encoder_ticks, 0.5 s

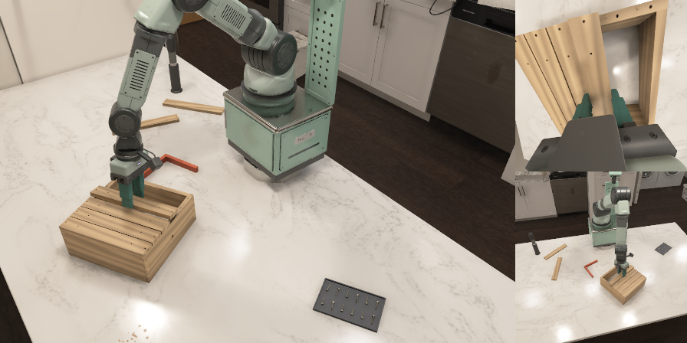R joints -11 44 -10 112 34 19 32, 474 11 120, 13 8 -99, -85 -50 -16, 37. Camera 762 914 913, -48 -62 -62, -79 61 0
1926,2546,1938,3328,2435,2268,2411,37

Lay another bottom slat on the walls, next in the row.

1955,2550,1965,3334,2446,2247,2388,27
